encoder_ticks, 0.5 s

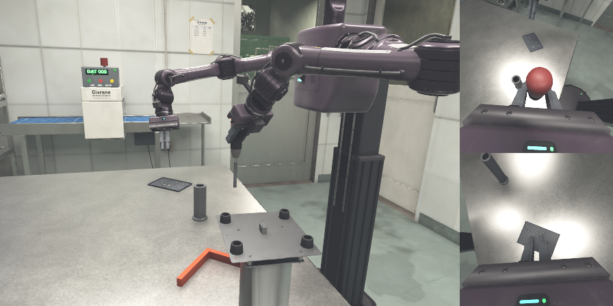R joints 80 39 -89 58 -70 22 37, 604 -213 154, 2 47 -88, 96 -25 -11, 8. L joints 55 77 -57 127 -55 10 68, 429 147 262, 22 -63 -75, -94 -33 0, 34. Torso joints 764. Base. Camera 687 989 447, -27 -93 -25, -96 27 3
2955,2490,1030,2713,1253,2301,2470,8,2668,2923,1401,3490,1425,2158,2821,34,764,0,0,2048

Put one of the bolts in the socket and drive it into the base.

2953,2254,832,2504,1273,2183,2286,9,2670,2926,1403,3492,1424,2161,2822,0,764,0,0,2048
